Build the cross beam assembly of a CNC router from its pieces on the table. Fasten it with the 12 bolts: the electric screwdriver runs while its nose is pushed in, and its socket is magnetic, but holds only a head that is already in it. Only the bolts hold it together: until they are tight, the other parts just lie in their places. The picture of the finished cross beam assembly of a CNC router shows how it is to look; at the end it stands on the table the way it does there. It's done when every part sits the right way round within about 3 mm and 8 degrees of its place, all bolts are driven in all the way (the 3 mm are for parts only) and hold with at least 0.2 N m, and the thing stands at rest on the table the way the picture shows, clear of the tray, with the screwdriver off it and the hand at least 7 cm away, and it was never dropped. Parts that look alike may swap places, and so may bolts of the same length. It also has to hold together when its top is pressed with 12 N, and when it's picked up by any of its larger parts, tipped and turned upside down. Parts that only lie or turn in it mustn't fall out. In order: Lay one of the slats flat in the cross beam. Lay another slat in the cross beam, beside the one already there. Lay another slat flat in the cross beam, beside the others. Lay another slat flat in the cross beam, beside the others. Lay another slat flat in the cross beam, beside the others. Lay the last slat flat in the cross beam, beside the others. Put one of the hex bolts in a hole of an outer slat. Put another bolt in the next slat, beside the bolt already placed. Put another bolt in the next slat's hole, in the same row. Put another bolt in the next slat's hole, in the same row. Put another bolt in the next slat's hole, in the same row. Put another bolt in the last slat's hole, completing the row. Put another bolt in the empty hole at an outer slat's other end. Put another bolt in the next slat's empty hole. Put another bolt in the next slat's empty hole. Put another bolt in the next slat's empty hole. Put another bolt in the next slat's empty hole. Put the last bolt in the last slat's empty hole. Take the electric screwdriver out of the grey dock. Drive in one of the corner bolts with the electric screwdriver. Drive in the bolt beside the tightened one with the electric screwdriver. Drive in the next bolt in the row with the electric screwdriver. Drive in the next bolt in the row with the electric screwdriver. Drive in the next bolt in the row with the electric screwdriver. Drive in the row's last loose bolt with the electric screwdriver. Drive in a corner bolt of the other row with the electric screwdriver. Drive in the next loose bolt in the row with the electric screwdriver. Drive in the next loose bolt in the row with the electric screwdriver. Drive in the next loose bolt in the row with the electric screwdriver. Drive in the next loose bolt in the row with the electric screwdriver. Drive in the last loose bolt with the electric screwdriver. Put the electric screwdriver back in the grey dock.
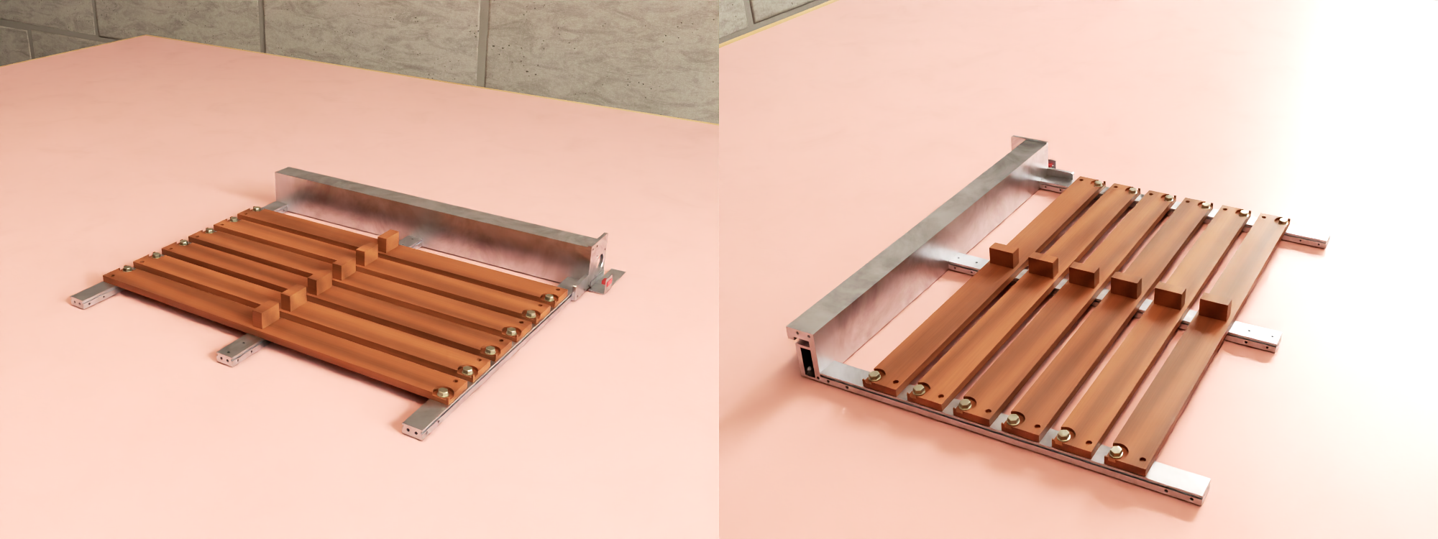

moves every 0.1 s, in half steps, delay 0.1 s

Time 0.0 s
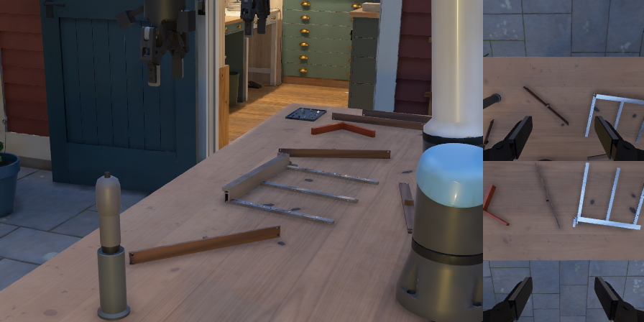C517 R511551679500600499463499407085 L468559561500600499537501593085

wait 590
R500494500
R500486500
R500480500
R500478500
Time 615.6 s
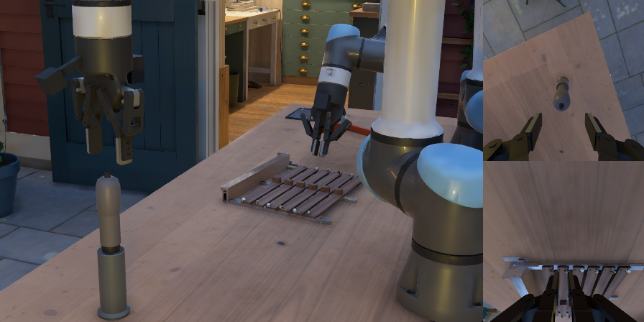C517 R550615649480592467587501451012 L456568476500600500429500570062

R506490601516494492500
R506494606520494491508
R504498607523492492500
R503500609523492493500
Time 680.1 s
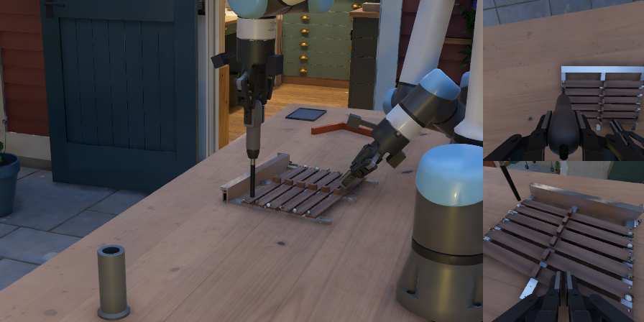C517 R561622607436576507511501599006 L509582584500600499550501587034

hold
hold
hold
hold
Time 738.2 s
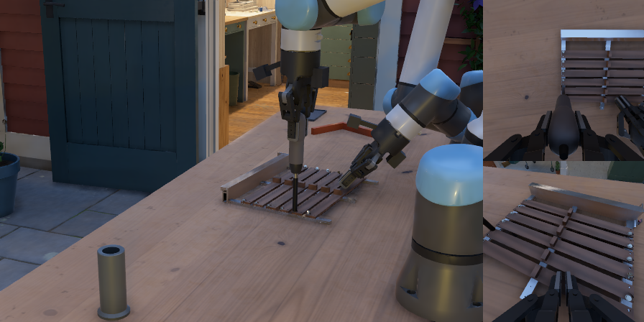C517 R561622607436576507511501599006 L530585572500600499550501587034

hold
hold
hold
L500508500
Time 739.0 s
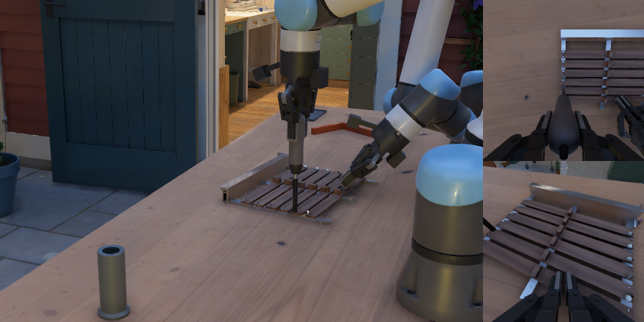C517 R561622607436576507511501599006 L530586572500600499550501587034

hold
hold
L500508500
hold
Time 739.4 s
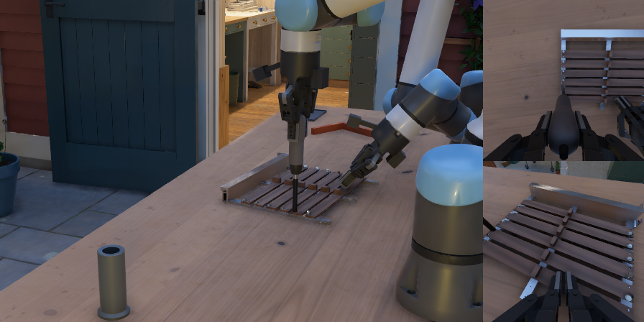C517 R561622607436576507511501599006 L530586572500600499549501587034

hold
hold
hold
hold
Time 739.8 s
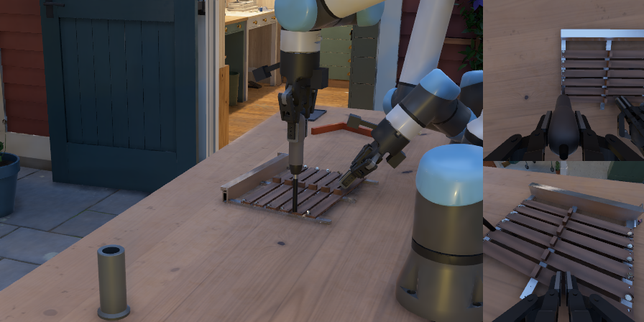C517 R561622607436576507511501599006 L530586572500600499550501587034

hold
hold
hold
hold
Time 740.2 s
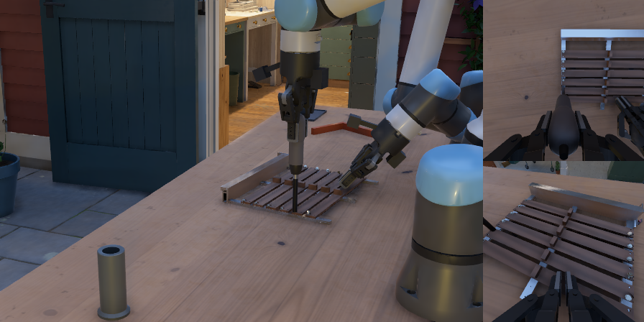C517 R561622607436576507511501599006 L530586572500600499550501587034

hold
L500504500
L499500498
L499492498
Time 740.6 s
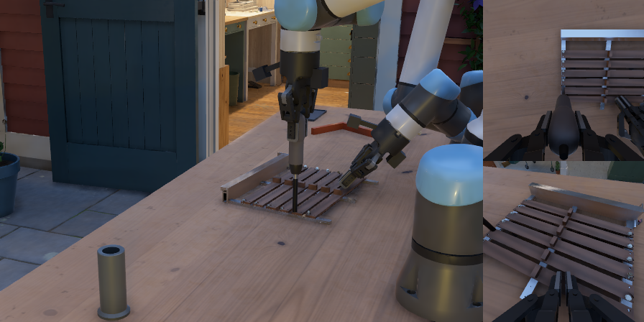C517 R561622607436576507511501599006 L530585572501600499550501587034

L500482500
L505478497
L514480493
L519488489
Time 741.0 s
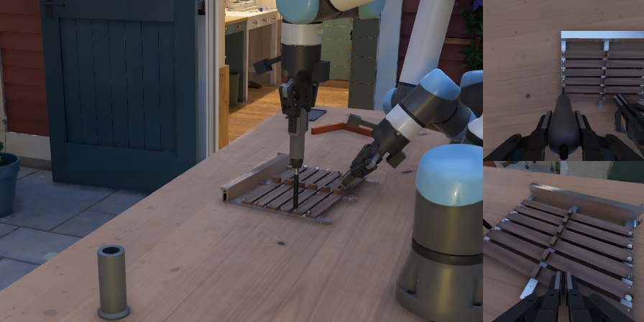C517 R561622607436576507511501599006 L531582571500600499550501587034

L519494489
L514498491
L509498496
L505500497
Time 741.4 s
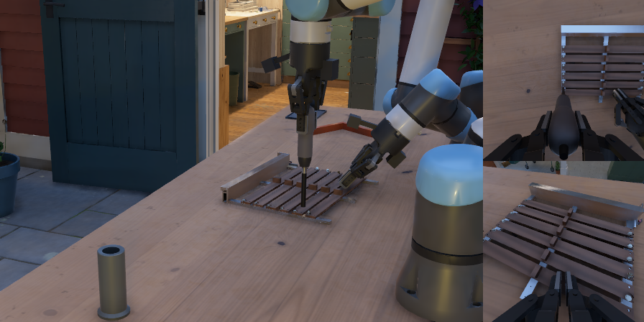C517 R561622607436576507511501599006 L534581569500600499550501587034

hold
hold
hold
hold
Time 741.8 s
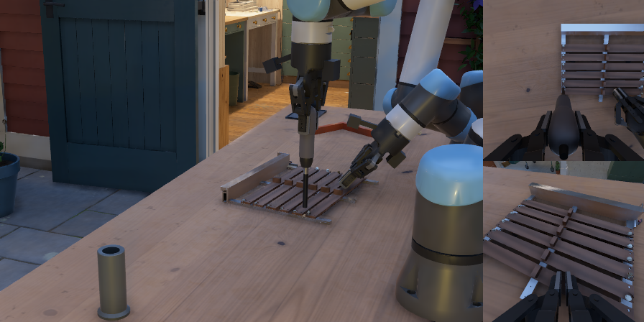C517 R561622607436576507511501599006 L535581569500600499550501587034

hold
hold
hold
hold
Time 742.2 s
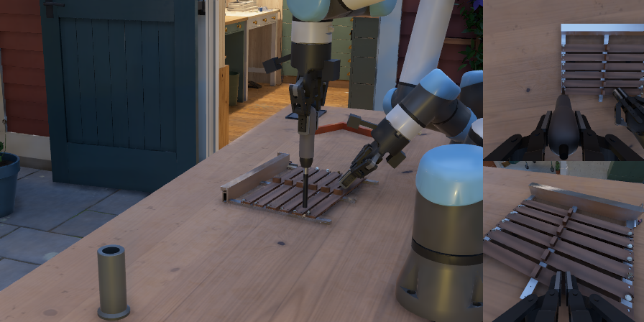C517 R561622607436576507511501599006 L535581569500600499550501587034

hold
hold
hold
hold
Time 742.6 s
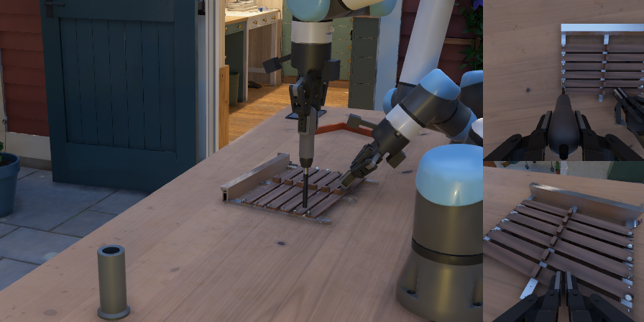C517 R561622607436576507511501599006 L535581569500600499550501587034

hold
hold
hold
hold
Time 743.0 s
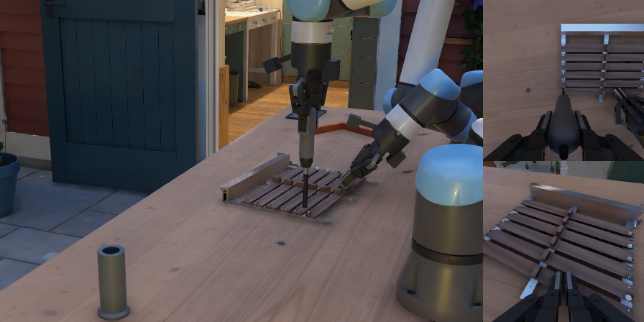C517 R561622607436576507511501599006 L535581569500600499550501587034

hold
hold
hold
hold
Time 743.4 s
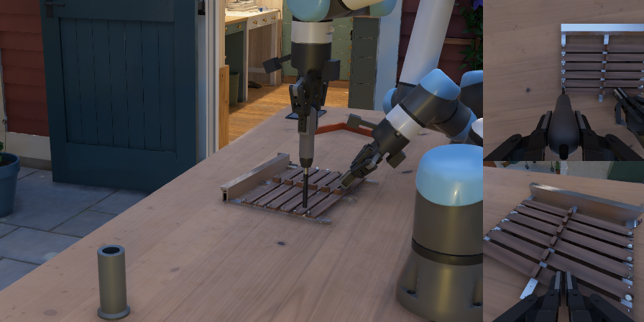C517 R561622607436576507511501599006 L535581569500600499550501587034

hold
hold
hold
hold
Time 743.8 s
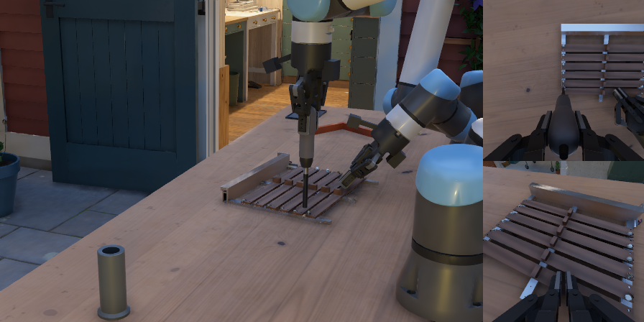C517 R561622607436576507511501599006 L535581569500600499550501587034

hold
hold
hold
hold
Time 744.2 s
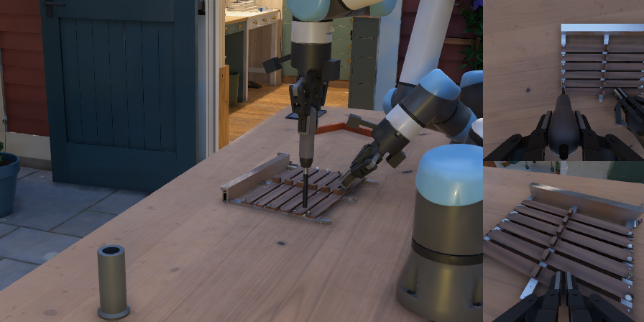C517 R561622607436576507511501599006 L535581569500600499550501587034

hold
hold
hold
hold
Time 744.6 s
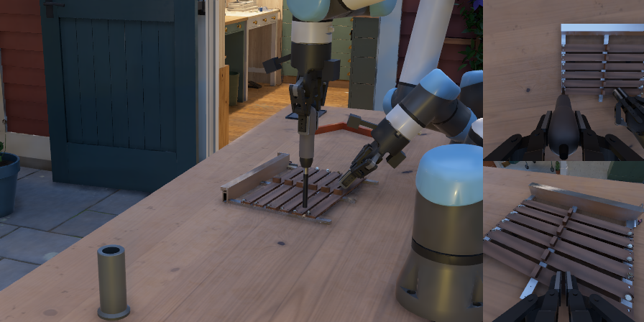C517 R561622607436576507511501599006 L535581569500600499550501587034

hold
hold
hold
hold
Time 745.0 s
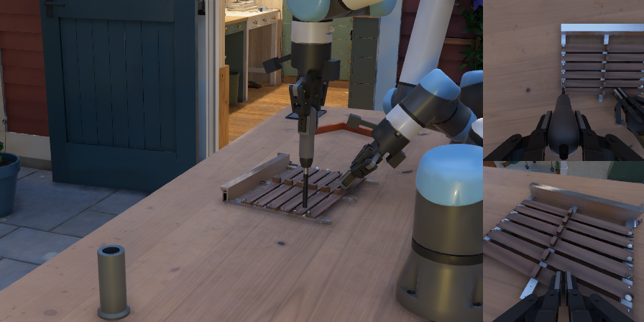C517 R561622607436576507511501599006 L535581569500600499550501587034

hold
hold
hold
hold
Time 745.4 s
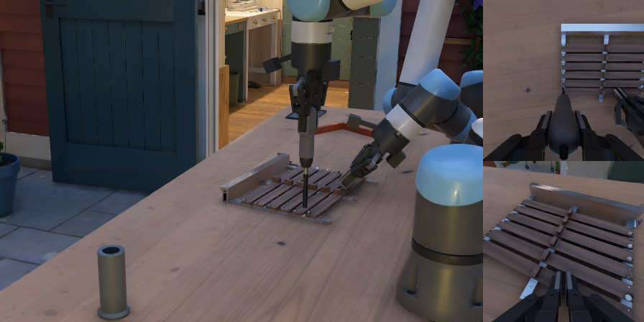C517 R561622607436576507511501599006 L535581569500600499550501587034

hold
hold
hold
hold
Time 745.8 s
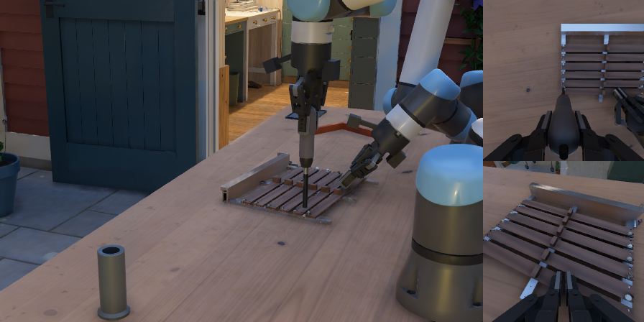C517 R561622607436576507511501599006 L535581569500600499550501587034

hold
hold
L502500499
L506502499
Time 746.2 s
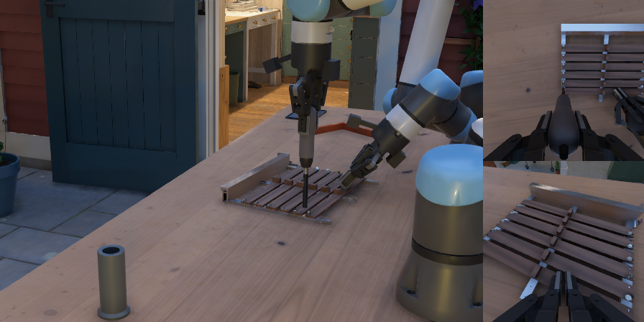C517 R561622607436576507511501599006 L535581569500600499550501587034

L511504499
L511504499
L507504501
L503504501
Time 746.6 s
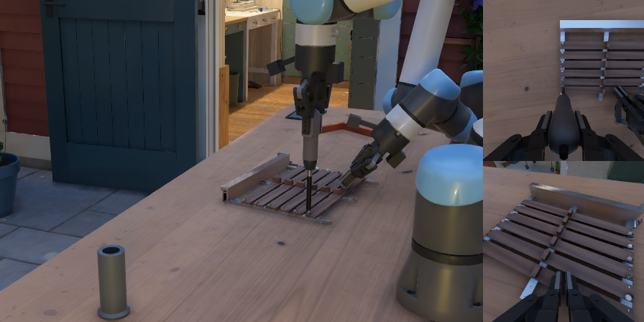C517 R561622607436576507511501599006 L537583569500600499550501587034

L502504499
L500504500
L498504501
L496502500
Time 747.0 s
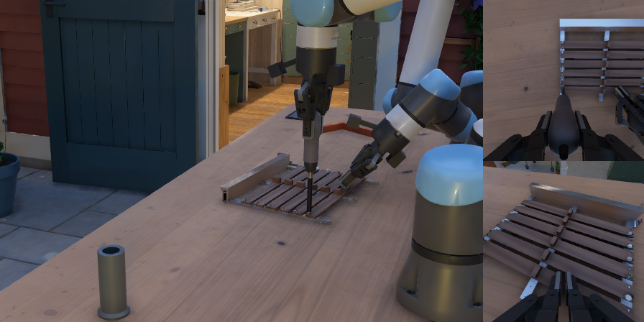C517 R561622607436576507511501599006 L537584569500600499550501587034

L495502498
L494502496
L497502493
L498502492
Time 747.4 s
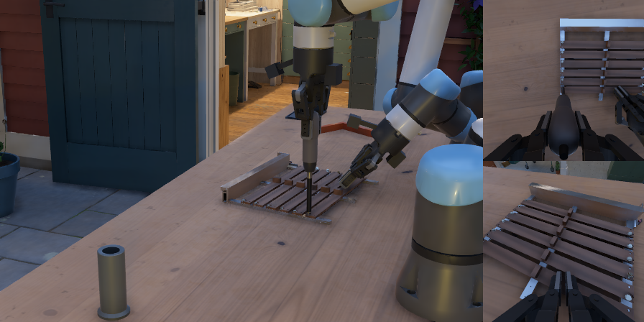C517 R561622607436576507511501599006 L536584568501600500550499587034

L502502495
L504502498
hold
L503502501
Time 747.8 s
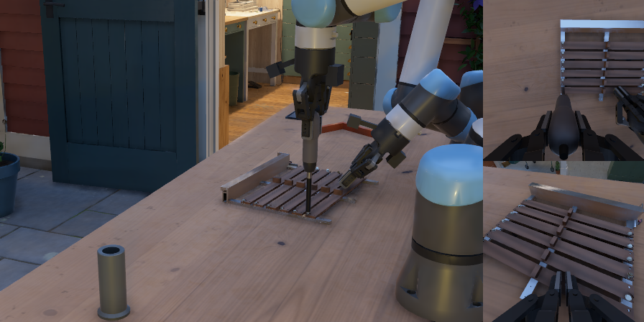C517 R561622607436576507511501599006 L536583568500600501550499587034

hold
L500504500
L497504499
hold
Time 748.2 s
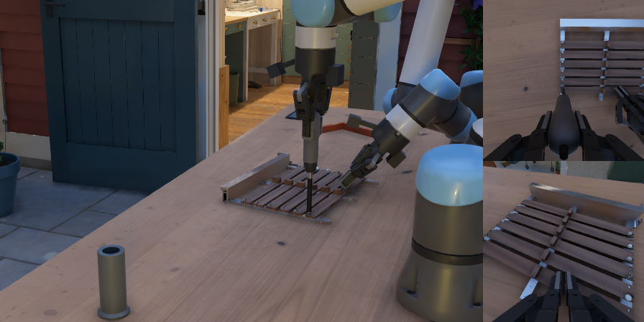C517 R561622607436576507511501599006 L536584568501600500550500587034

hold
hold
hold
hold
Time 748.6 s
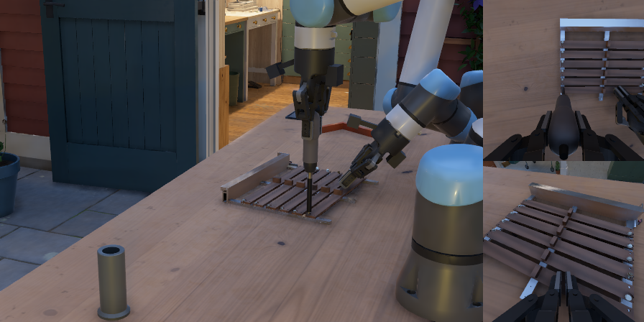C517 R561622607436576507511501599006 L536584568501600500550499587034

L499502498
hold
L501502502
L502502504
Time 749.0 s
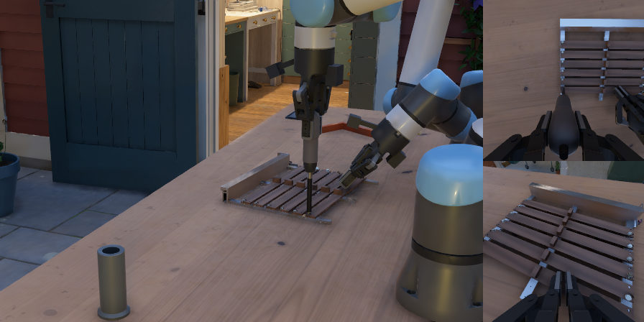C517 R561622607436576507511501599006 L536584568501600500550499587034

L504502503
L505502497
L504502494
L500502491
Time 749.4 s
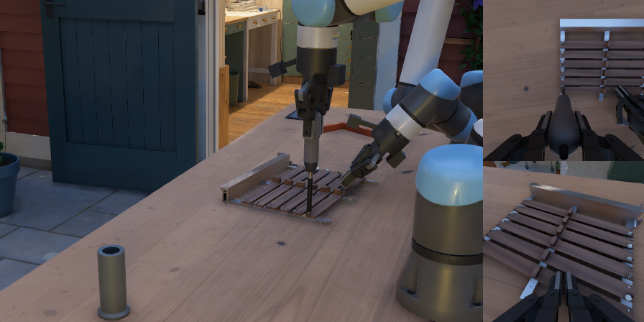C517 R561622607436576507511501599006 L537583568499600500550501587034

L494502492
L491502495
L491502500
L492502506
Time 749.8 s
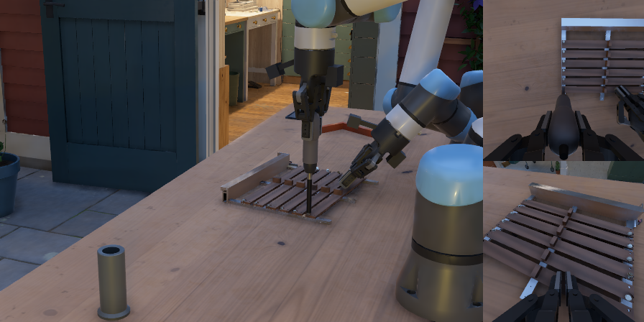C517 R561622607436576507511501599006 L536584567501600500550500587034

L494502507
L500500509
L503500507
L506500504
